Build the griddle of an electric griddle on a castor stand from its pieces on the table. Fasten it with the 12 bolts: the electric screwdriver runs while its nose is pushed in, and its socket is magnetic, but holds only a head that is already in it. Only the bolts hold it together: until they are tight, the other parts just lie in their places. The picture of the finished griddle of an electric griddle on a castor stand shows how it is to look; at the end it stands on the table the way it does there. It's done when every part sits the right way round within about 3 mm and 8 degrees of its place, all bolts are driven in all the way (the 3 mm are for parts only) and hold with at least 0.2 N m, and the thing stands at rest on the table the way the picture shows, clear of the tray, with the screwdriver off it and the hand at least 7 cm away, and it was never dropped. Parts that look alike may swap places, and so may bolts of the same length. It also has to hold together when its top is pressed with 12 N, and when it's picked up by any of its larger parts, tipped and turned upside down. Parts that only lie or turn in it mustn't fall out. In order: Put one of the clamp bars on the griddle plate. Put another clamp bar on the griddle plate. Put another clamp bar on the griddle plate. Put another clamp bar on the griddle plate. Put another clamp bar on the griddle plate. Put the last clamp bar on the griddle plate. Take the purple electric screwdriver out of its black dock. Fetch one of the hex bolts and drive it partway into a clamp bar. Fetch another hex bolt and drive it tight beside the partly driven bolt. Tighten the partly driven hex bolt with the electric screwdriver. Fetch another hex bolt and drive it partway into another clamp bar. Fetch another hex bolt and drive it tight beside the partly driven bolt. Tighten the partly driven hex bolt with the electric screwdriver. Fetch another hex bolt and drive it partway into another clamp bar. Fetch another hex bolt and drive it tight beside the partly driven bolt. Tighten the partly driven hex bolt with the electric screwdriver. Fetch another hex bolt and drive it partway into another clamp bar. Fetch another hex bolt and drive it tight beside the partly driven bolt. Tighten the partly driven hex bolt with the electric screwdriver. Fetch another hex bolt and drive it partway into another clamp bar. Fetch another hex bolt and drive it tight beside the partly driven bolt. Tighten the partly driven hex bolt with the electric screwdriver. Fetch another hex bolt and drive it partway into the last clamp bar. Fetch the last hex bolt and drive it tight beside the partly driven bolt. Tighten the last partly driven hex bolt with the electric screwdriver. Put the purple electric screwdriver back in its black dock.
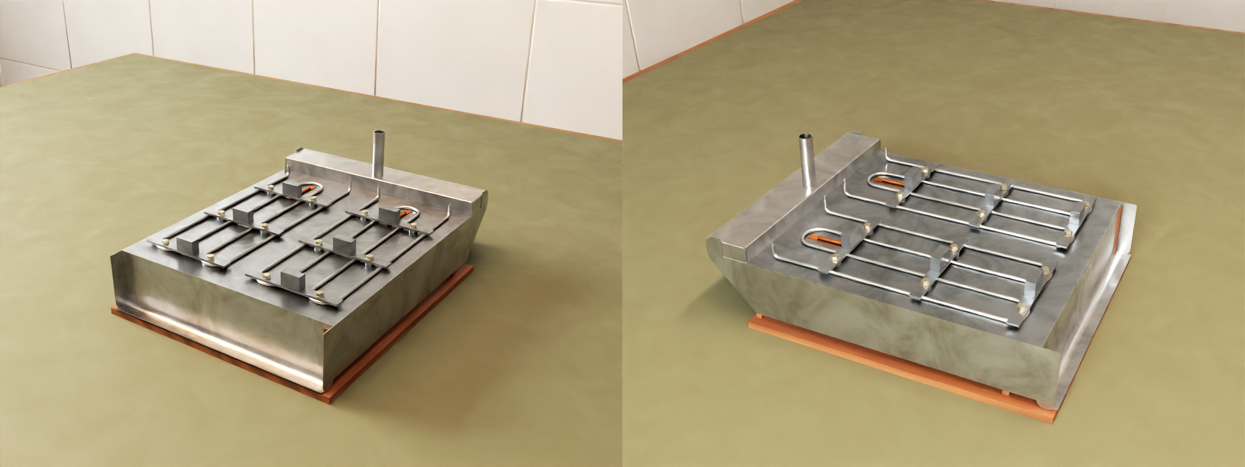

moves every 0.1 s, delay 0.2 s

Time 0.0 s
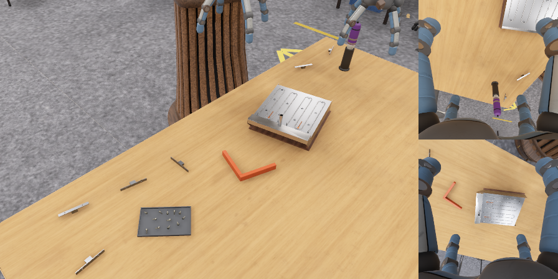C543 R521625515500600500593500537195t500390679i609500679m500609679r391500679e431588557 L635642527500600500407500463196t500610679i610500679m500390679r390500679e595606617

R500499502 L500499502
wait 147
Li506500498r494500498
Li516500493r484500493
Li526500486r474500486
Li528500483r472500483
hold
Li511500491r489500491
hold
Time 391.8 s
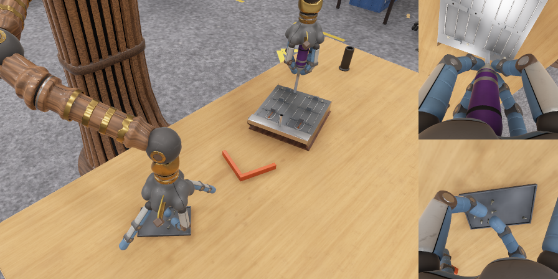C543 R475712394499600500437500578013t500484663i646500658m500516662r354500658e384601425 L584679535501600497418499443020t500520677i522500677m501482676r483501677e561622639

L499503501t503483490
Lt503483490
Lt503483490
Lt503483490
Lt503483490m502524484
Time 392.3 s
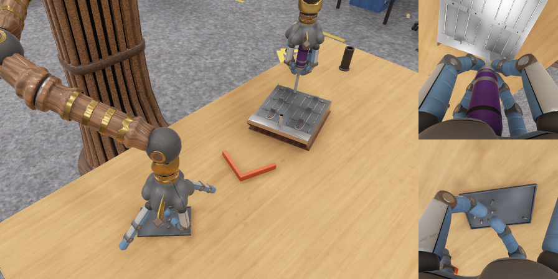C543 R475712394500600500437500578013t500484663i646500658m500516662r354500658e384601425 L584679535501600497418499443020t500520677i522500677m501482676r483501677e561622639

Lt503483490
Lt503483490i467502478
Lt503483490
Lt503483490
Lt503483489
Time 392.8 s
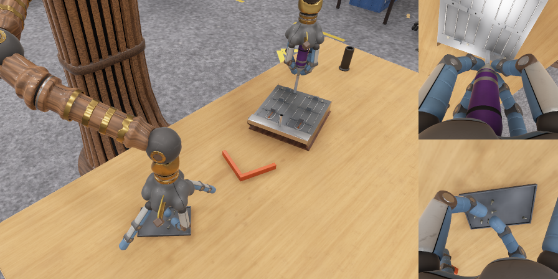C543 R475712394499600500437500578013t500484663i646500658m500516662r354500658e384601425 L584679535501600497418499443020t500520677i522500677m501482676r483501677e561622639

Lt503482489
L500502501t503483490
Lt503483490
Lt503482490i468506478m507524485r520494489
Lt503482489i470506479
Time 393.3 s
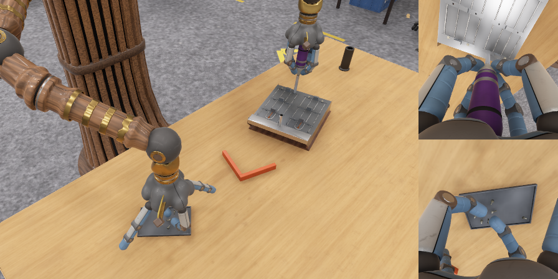C543 R475712394499600500437500578013t500484663i646500658m500516662r354500658e384601425 L585679535501600497418499443019t500520677i521497677m497482676r482503678e561622639

Lt503482489
L499502501t503482489i469505479
Lt503482489m505524484
Lt503482489
Lt503482489
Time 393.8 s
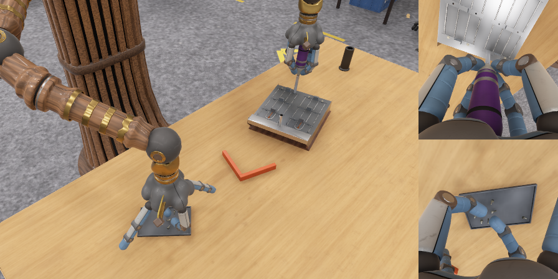C543 R475712394500600500437500578013t500484663i646500658m500516662r354500658e384601425 L584679535501600497418499443020t500521677i522500677m500482676r483501678e561622639

L499501501t503482489r519495488
L499497501t503482489
L500493501t503482489
L500491501t503482489r519495489
L499486502t503482489e504492498
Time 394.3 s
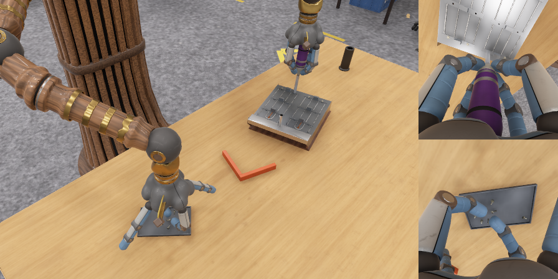C543 R475712394499600500437500578013t500484663i646500658m500516662r354500658e384601425 L584678535501600497418499443020t500521677i522500677m500482676r483501677e561622639

L496485503t503482489r519496489
L493489504t503482489
L490492507t503482489
L485494511t503482489e499499509
L481497514t503482489e500492514
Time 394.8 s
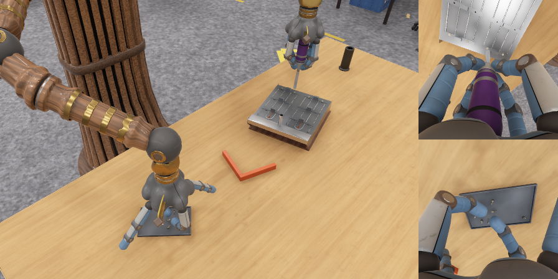C543 R475712394499600500437500578013t500484663i646500658m500516662r354500658e384601425 L583674536501600497418499443020t500521677i522500677m501481676r483500678e562619640

L481499515t503482489e501487516
L485499511t503482489
L490500507t503482489
L494500504t503482489
Lt503482489e501498499
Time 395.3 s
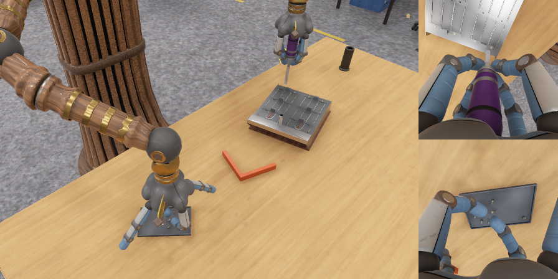C543 R475712394499600500437500578013t500484663i646500658m500516662r354500658e384601425 L575673543502600497418500443020t500521677i522500677m501481676r483500678e561616648

Lt503482489
L499497501t503482489m504524485
Lt503482489
Lt503482489
Lt503482489
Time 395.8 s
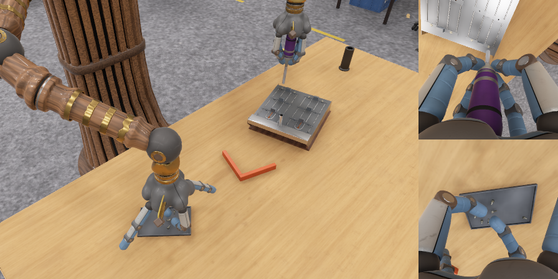C543 R476712394499600500437500578013t500484663i646500658m500516662r354500658e384601425 L574673544501600498418499443020t500521677i522500677m501481676r483500678e561616649

Lt503482489
Lt503482489
Lt503482489
Lt503482489
Lt503482489
Lt503482489
Lt503482489
Lt503482489
L498501499t503482489
L498503498t503482489
L498505497t503482489
L498506497t503482489
L498505498t503482489
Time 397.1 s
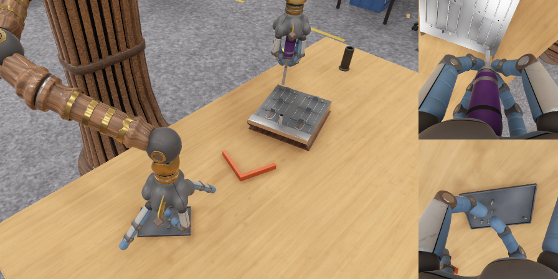C543 R476712394499600500437500578013t500484663i646500658m500516662r354500658e384601425 L574675543501600498418499443020t500521677i522500677m501481677r483500678e560617648

L499502499t503482489
L499501500t503482489
L498500500t503482489
L499500499t503482489
Lt503482489
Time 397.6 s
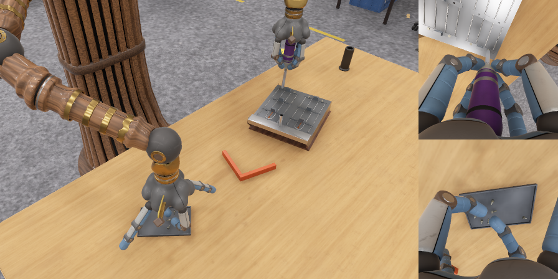C543 R476712394499600500437500578013t500484663i646500658m500516662r354500658e384601425 L574677542501600498418499443020t500521677i522500677m501481677r483500677e560619647

L500500500t503482489
L500500501t503482489
L500500502t503482489
L499500503t503482489r519497489
L498500503t503482489
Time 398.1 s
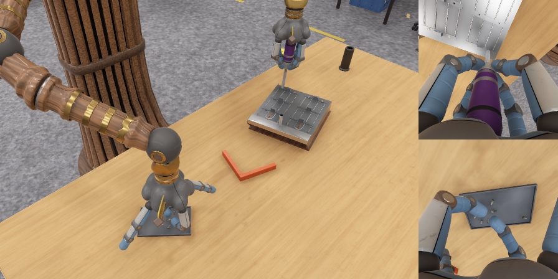C543 R476712394499600500437500578013t500484663i646500658m500516662r354500658e384601425 L574677542501600498418499443020t500521677i522501677m501481677r483500677e560619647

L497501502t503482489
L497500500t503482489
L497500499500500500500t503482489
L498500498t503482489
L499500498t503482489
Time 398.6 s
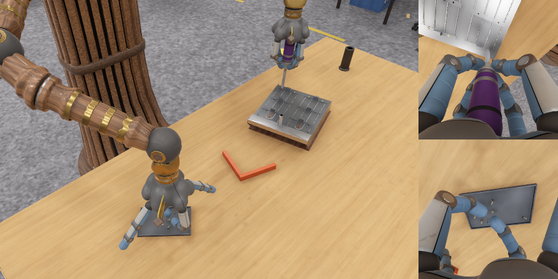C543 R475712394499600500437500578013t500484663i646500658m500516662r354500658e384601425 L573677543501600497418499443020t500521677i522501677m501481677r483500677e560619648

L500500499t503482489
L501500499t503482489
L501500501t503482489e502498498
L500501502t503482489
L499503502t503482489
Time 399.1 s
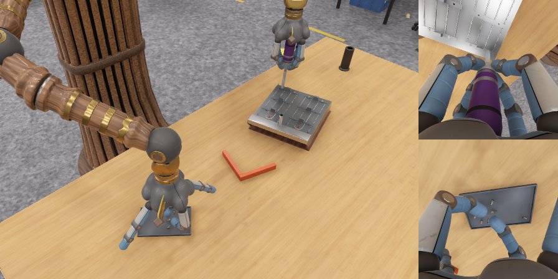C543 R476712394499600500437500578013t500484663i646500658m500516662r354500658e384601425 L573678542501600497418499443020t500521677i522501677m501481677r483500677e560619647

L499504501t503482489
L499503501t503482489
L499503501t503482489m503523485
Lt503482489
Lt503482489
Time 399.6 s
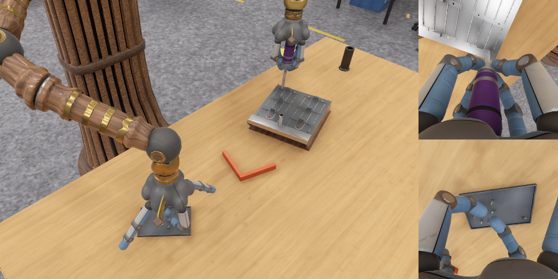C543 R475712394500600500437500578013t500484663i646500658m500516662r354500658e384601425 L573679542501600497418499443020t500521677i522501677m501482677r483500677e560619647

L500502501t503482489
Lt503482489i468503479
L499502501t503482489
Lt503482489r519498489
Lt503482489
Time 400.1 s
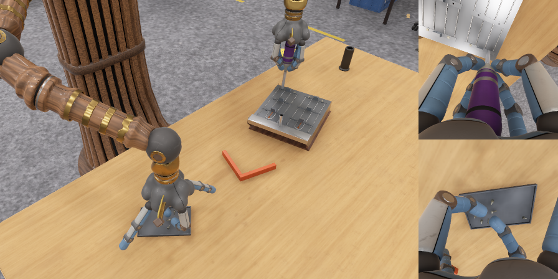C543 R475712394499600500437500578013t500484663i646500658m500516662r354500658e384602425 L574679542501600497418499443020t500521677i522501677m501482676r483500677e560620647

L499502501t503482489
Lt503482489
L499503501t503482489
Lt503482489
Lt503482489
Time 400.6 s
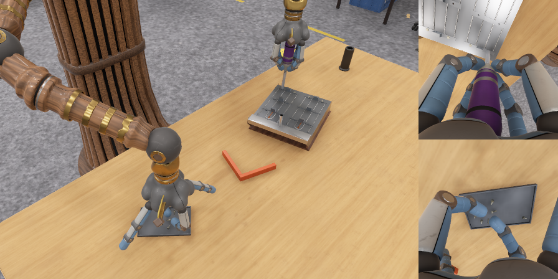C543 R475712394499600500437500578013t500484663i646500658m500516662r354500658e384602425 L573679542501600497418499443020t500521677i522501677m501482676r483500677e560620647

Lt503482489
Lt503482489i467504478r519496489
Lt503482489i467507478r519494489
Lt503482489i469505479r519496488
Lt503482489
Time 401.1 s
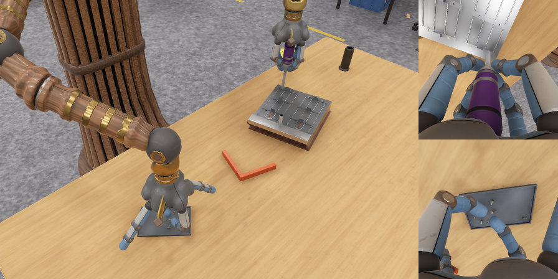C543 R475712394499600500437500578013t500484663i646500658m500516662r354500658e384602425 L573679542501600497418499443020t500521677i521500677m500482676r483501678e560620647

Lt503482489
Lt503482489r519496489
Lt503482489
Lt503482489
Lt503482489
Lt503482489
Lt503482489
L500498501t503482489
L500494501500500500500t503482489
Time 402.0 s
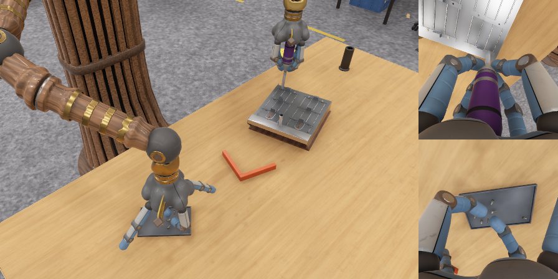C543 R475712394499600500437500578013t500484663i646500658m500516662r354500658e384602425 L573679542501600497418499443020t500521677i522500677m500482676r483501677e560620647

L499491502t503481489
L499488502t503481489
L499485503500500499500t503481489
L499488505t503482489e503492500
L499492505t503482489
